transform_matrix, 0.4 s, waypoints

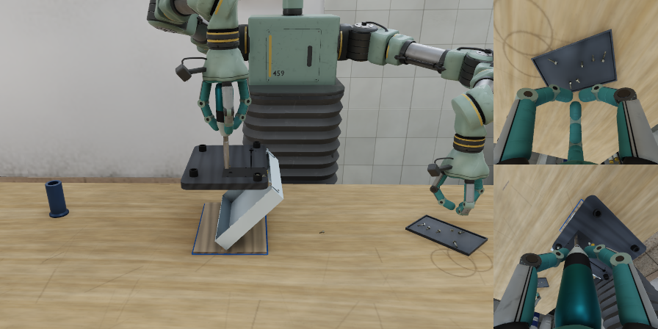R 616 -161 283, -2 2 -100, -99 -16 2, 23, tips 0 -19 146, 21 11 146, -13 9 146. L 552 356 59, 2 2 -100, -59 -81 -3, 11, tips 0 14 133, 11 -7 133, -12 -7 133. Base. Camera 1416 -90 515, -93 -4 -37, -4 100 -1
right matrix: 0.155 -0.988 -0.023 0.616 -0.988 -0.156 0.023 -0.161 -0.026 0.019 -0.999 0.283; gripper: 0.023; thumb: 0.000 -0.019 0.146; index: 0.021 0.011 0.146; middle: -0.013 0.009 0.146
left matrix: 0.805 -0.592 0.020 0.552 -0.593 -0.805 0.020 0.356 0.004 -0.027 -1.000 0.059; gripper: 0.011; thumb: 0.000 0.014 0.133; index: 0.011 -0.007 0.133; middle: -0.012 -0.007 0.133
base: 0.000 0.000 0.000

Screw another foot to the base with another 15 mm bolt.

right matrix: 0.155 -0.988 -0.022 0.616 -0.988 -0.155 0.023 -0.162 -0.026 0.018 -0.999 0.278; gripper: 0.008; thumb: 0.000 0.006 0.131; index: -0.012 -0.009 0.123; middle: 0.017 -0.009 0.120
left matrix: 0.786 -0.616 -0.058 0.554 -0.604 -0.784 0.145 0.380 -0.135 -0.078 -0.988 0.025; thumb: 0.000 0.013 0.133; index: 0.012 -0.007 0.133; middle: -0.012 -0.007 0.132
